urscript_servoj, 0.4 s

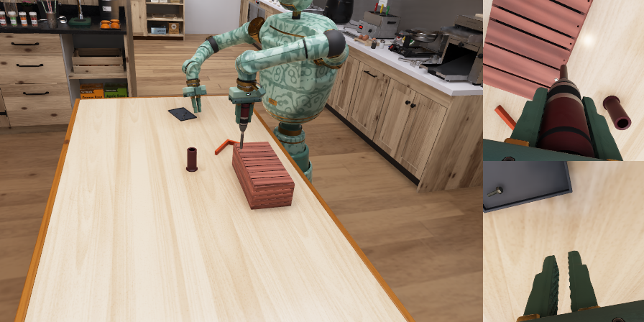R joints 43 63 -57 108 -121 76 105, 414 -268 824, 4 38 -92, -100 3 -3, 12. L joints 125 37 -128 87 -91 85 89, 543 261 1015, 0 0 -100, 97 -26 0, 34. Torso joints 322. Base. Camera 1341 1231 1575, -55 -66 -51, -79 60 7
servoj([0.7437, 1.1039, -0.9906, 1.8915, -2.1145, 1.3331, 1.8296]) # right
rq_move(227) # right
servoj([2.1737, 0.6527, -2.2423, 1.5168, -1.5850, 1.4786, 1.5526]) # left
rq_move(177) # left
set_torso([0.322])
set_base([0.000, 0.000, 0.0000])

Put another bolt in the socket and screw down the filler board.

servoj([0.7829, 1.0920, -1.0015, 1.8727, -2.3025, 1.5069, 2.2660]) # right
rq_move(234) # right
servoj([2.1758, 0.6529, -2.2421, 1.5181, -1.5849, 1.4803, 1.5521]) # left
rq_move(255) # left
